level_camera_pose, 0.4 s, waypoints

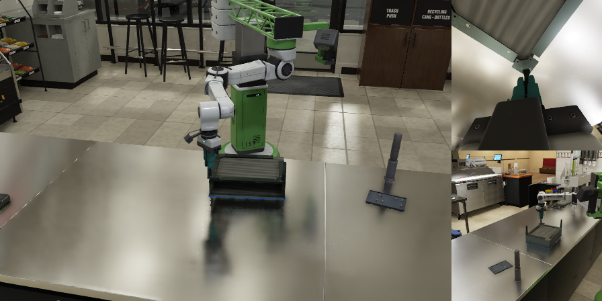R -69 813 1486, 0 100 0, 64 0 -77, 9. Base. Camera 965, 0 45 89, 100 1 0
R483703622500600500564500423009 B500500500

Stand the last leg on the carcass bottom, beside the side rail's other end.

R483705621502600500564499423000
